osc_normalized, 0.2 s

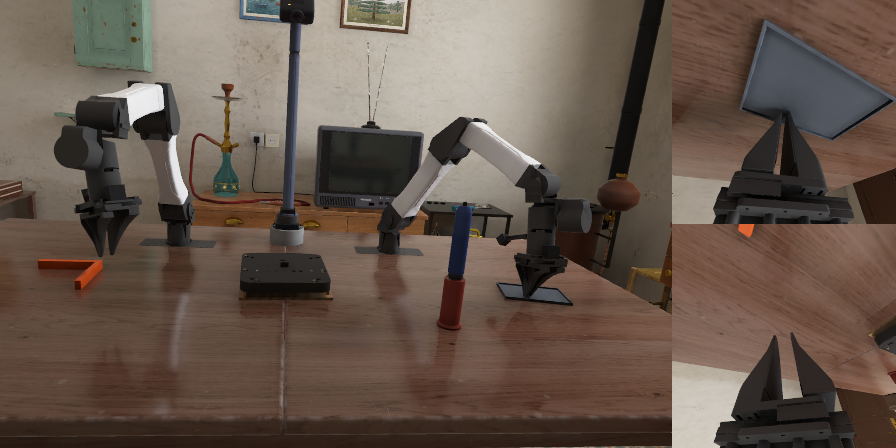R 471 -343 103, 21 19 -96, -68 74 -1, 18. L 398 553 16, 21 1 -98, -4 100 0, 6. Camera 1360 -9 386, -97 11 -23, 10 99 7

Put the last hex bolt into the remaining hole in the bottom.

[0.000, 0.000, 0.000, 0.000, 0.000, 0.000, 0.52, -0.003, 0.001, 0.000, 0.002, 0.004, -0.029, 0.87]
